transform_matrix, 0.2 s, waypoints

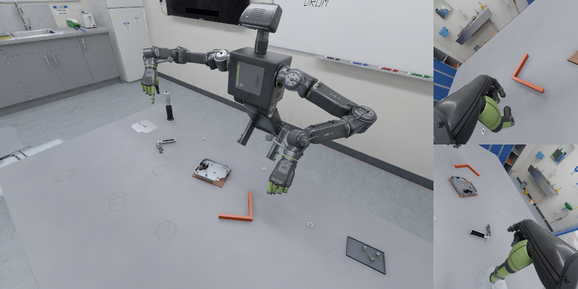R 444 -358 242, 0 1 -100, 76 65 0, 72, tips 15 -12 123, 16 106 124, 6 44 74, -10 40 67, -22 39 60. L 449 388 89, 1 0 -100, -99 -11 -1, 12, tips 17 -27 106, 18 -64 107, 6 -44 73, -10 -40 65, -21 -39 59. Base. Camera 978 539 714, -59 -50 -63, -66 75 2
right matrix: -0.647 0.763 -0.002 0.444 0.762 0.647 0.008 -0.358 0.007 0.004 -1.000 0.242; gripper: 0.072; thumb: 0.015 -0.012 0.123; index: 0.016 0.106 0.124; middle: 0.006 0.044 0.074; ring: -0.010 0.040 0.067; little: -0.022 0.039 0.060
left matrix: 0.106 -0.994 0.005 0.449 -0.994 -0.106 0.001 0.388 0.000 -0.005 -1.000 0.089; gripper: 0.012; thumb: 0.017 -0.027 0.106; index: 0.018 -0.064 0.107; middle: 0.006 -0.044 0.073; ring: -0.010 -0.040 0.065; little: -0.021 -0.039 0.059
base: 0.000 0.000 0.000

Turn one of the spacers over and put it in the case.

right matrix: -0.647 0.763 -0.002 0.444 0.763 0.647 0.008 -0.358 0.007 0.004 -1.000 0.242; middle: 0.006 0.044 0.075; little: -0.021 0.039 0.059
left matrix: 0.080 -0.997 0.017 0.443 -0.997 -0.080 0.001 0.441 0.000 -0.017 -1.000 0.083; gripper: 0.008; thumb: 0.017 -0.026 0.107; index: 0.017 -0.067 0.108; middle: 0.006 -0.044 0.074; ring: -0.010 -0.040 0.066; little: -0.021 -0.039 0.060
